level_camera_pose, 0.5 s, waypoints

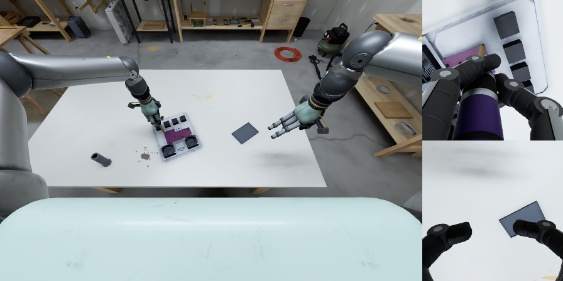R 340 482 325, 0 100 -1, -99 0 -17, 40, tips 0 -30 129, 23 103 129, 0 28 131, -23 96 135. L -291 609 485, 3 100 6, 0 -6 100, 24, tips 0 9 144, 23 -1 147, 0 -33 146, -23 10 140. Base. Head 0 60. Camera 749, 0 87 50, 100 0 0
R585620331500600499401500483040t500500500i500500500m500500500r500500500 L427652371503600506500494600024t500500500i500500500m500500500r500500500 B500500500 E500500

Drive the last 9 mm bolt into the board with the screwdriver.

Rt500501500r500504496 L427653372503600506501494600009t500483491i500501500m500527491r500501499
